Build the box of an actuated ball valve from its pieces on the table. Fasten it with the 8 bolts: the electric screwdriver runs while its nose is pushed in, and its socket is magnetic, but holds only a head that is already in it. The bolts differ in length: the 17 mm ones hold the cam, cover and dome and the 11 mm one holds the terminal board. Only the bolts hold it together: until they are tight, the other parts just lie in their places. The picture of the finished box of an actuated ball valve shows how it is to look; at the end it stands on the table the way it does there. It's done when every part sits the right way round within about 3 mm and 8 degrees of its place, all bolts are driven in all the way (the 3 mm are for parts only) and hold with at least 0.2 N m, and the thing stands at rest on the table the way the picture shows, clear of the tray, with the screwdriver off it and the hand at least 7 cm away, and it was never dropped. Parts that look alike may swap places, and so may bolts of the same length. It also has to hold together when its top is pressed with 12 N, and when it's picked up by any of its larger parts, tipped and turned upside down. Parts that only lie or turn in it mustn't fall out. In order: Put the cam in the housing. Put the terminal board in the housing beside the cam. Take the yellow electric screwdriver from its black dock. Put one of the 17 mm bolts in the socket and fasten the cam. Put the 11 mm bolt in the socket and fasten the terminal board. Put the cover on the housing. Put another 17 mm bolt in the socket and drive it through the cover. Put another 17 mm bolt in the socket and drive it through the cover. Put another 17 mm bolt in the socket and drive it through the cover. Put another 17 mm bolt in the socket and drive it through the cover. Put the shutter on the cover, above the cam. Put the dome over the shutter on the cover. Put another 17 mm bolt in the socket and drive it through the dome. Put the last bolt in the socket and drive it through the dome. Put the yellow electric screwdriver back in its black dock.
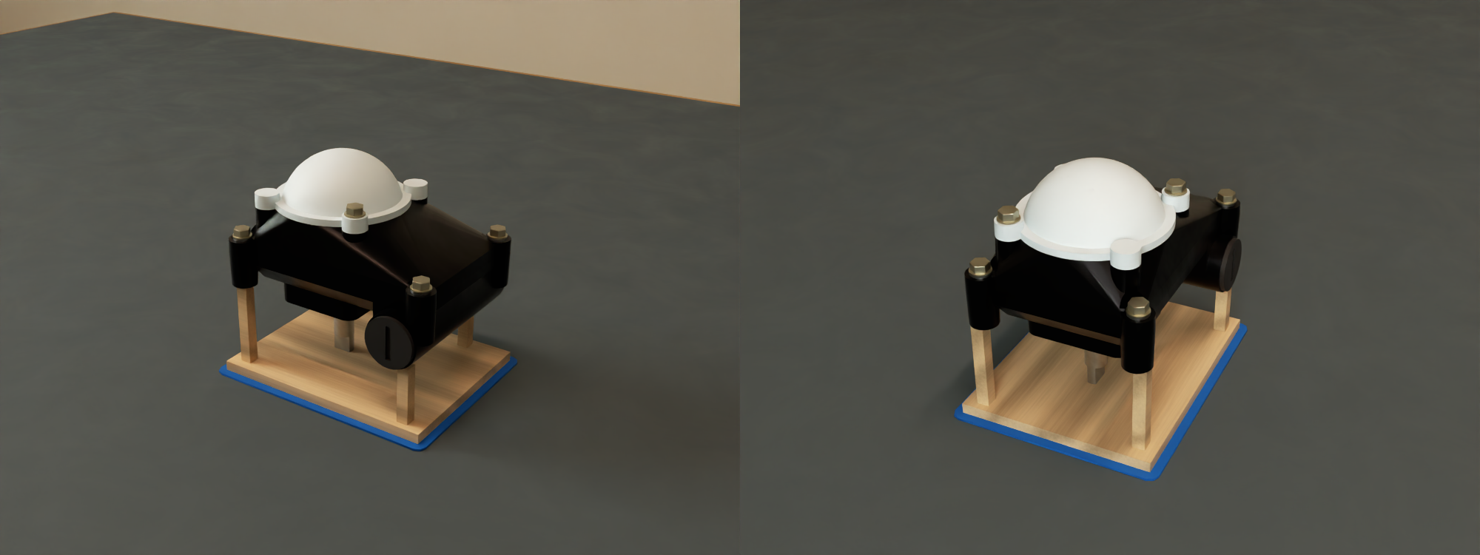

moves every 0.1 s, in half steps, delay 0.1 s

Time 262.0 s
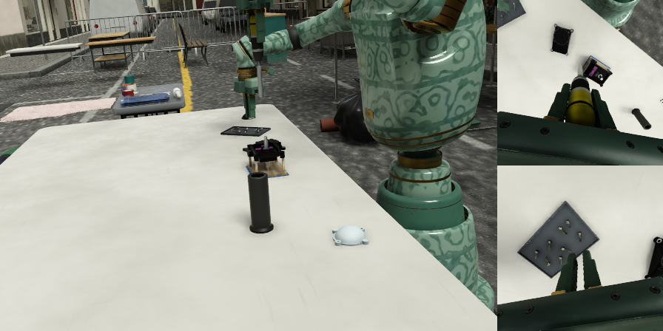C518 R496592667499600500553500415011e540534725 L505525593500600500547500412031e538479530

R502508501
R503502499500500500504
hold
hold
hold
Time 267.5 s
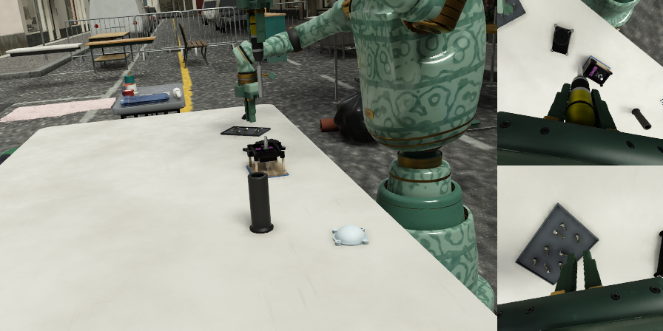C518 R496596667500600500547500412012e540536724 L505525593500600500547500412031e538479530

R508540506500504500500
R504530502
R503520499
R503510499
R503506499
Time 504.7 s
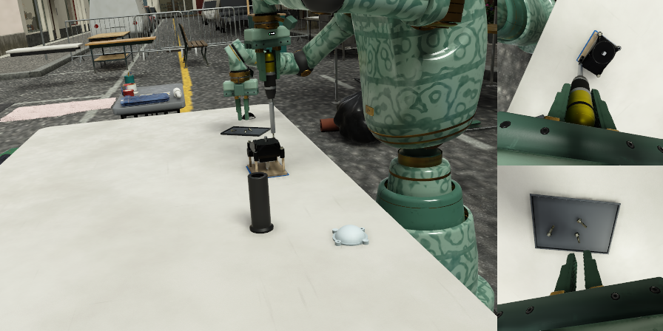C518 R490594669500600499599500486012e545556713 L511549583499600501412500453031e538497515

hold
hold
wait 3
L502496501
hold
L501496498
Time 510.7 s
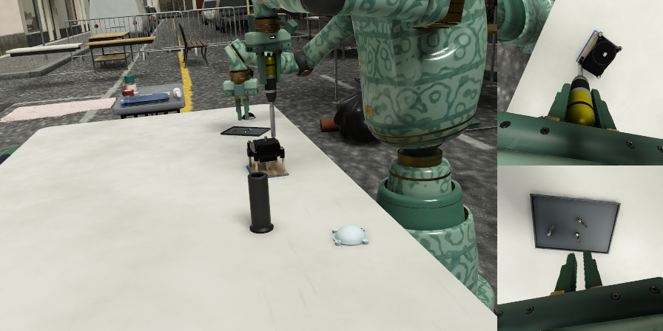C518 R490594669500600499599500486012e545556713 L511551583499600500412499453031e538498515

L497500501
L498500499
L499500497
L501500498
L502500501
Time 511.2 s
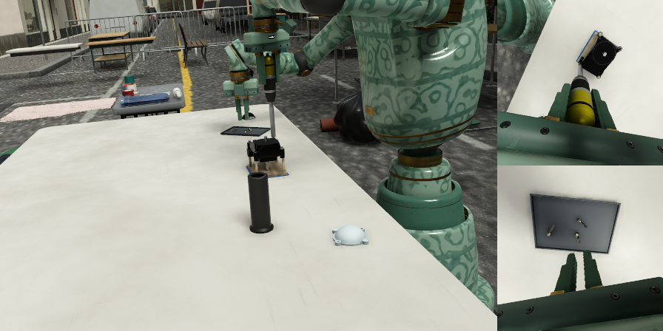C518 R490594669500600499599500486012e545556713 L511551582500600501412500453031e538499515

hold
L501500503
hold
hold
hold
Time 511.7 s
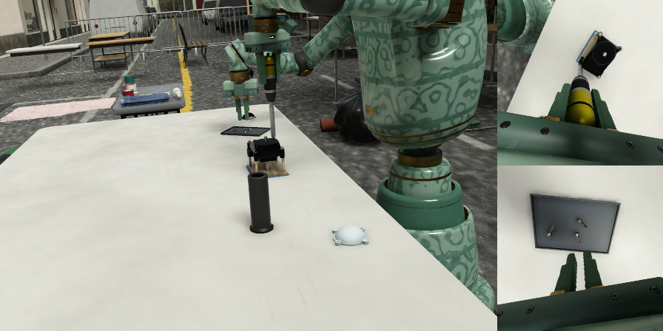C518 R490594669500600499599500486012e545556713 L511551583500600500412500453031e538498515

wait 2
L500504500
L500506500
L499506502
L499506502
hold
L502506501
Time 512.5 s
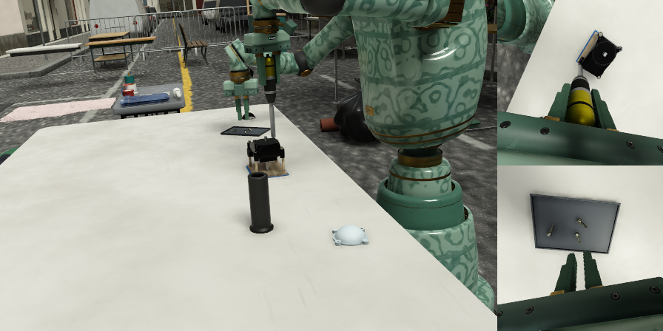C518 R490594669500600499599500486012e545556713 L511552583500600500412500453030e538499515

hold
L500508500
hold
hold
hold
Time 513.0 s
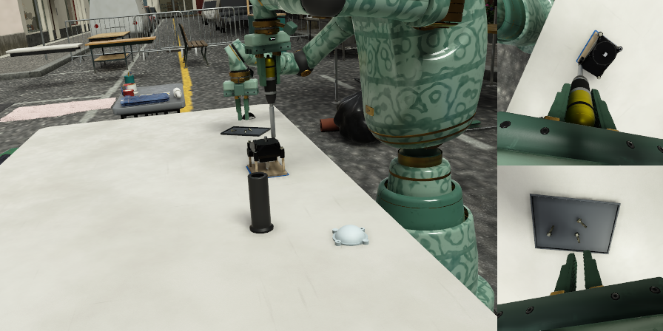C518 R490594669500600499599500486012e545556713 L511552583500600500412500453031e538499515

L499506502
L499508502
hold
hold
L500506500
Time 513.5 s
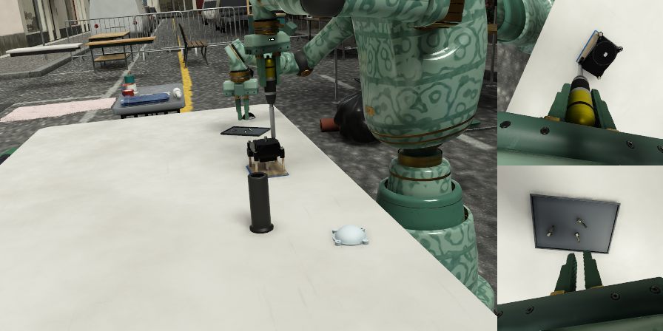C518 R490594669500600499599500487012e545556713 L511553583500600500412500453031e538499515

hold
L500508500
hold
hold
hold
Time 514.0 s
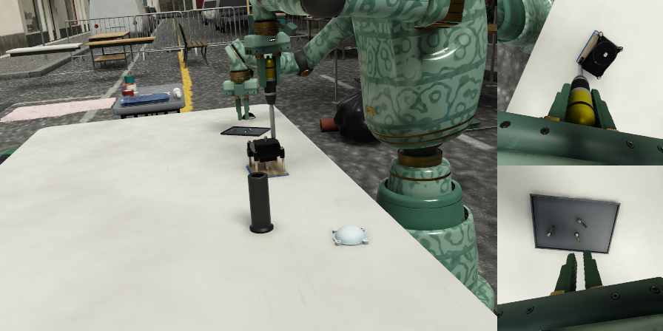C518 R490594669500600499599500486012e545556713 L511553583500600500412500453031e538500515

hold
L500508500
hold
hold
hold
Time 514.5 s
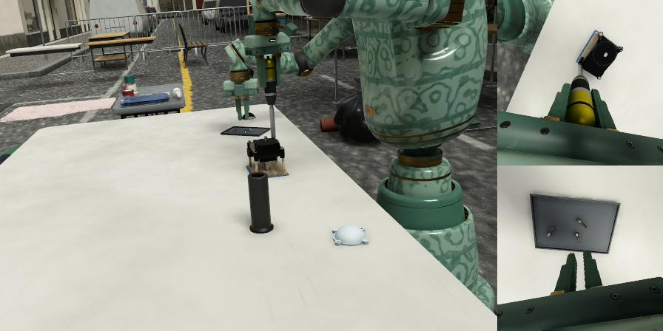C518 R490594669500600499599500486012e545556713 L511553583500600501412500453031e538500515

L499508502
hold
hold
hold
L502508501
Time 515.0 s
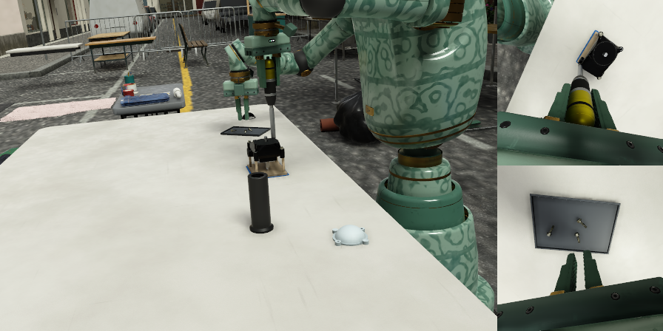C518 R490594669500600499599500486012e545556713 L511554583500600500412500453031e538500515

hold
hold
hold
L500508500
hold
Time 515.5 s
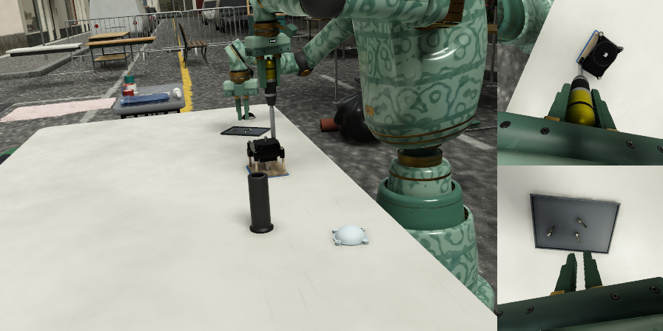C518 R490594669500600499599500486012e545556713 L511554583499600500412500453031e538500515

hold
hold
L499508502
hold
hold
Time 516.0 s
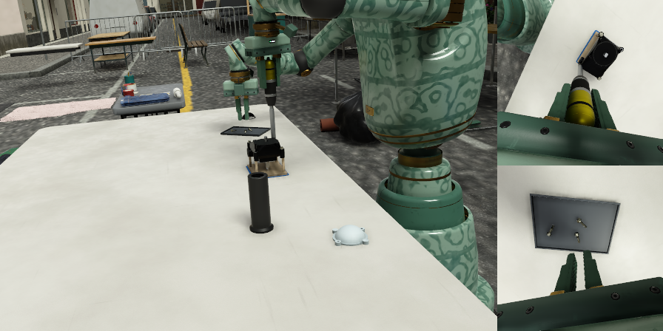C518 R490594669500600499599500487012e545556713 L511554583500600500412500452031e538500515

hold
hold
hold
Le511432505
hold
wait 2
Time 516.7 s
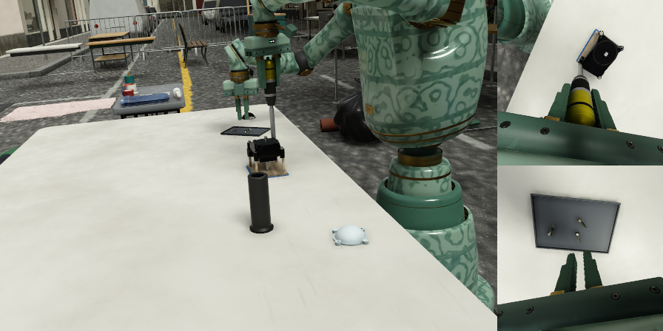C518 R490593669500600499599500486012e546555712 L511554583499600501412500453031e539491516

hold
hold
hold
hold
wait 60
R501506503 L501504498
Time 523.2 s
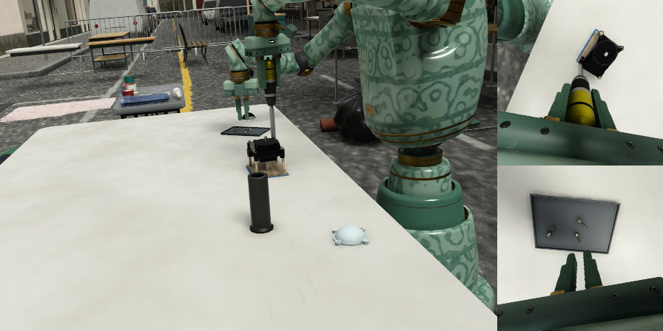C518 R490594669500600499599500486012e546556712 L511554583499600501412500453031e539491516

R502514505 L501500498
R503526508 L500496500
R501538512502500501500 L500494500
R500538509 L500492500
R501530503 L501488498
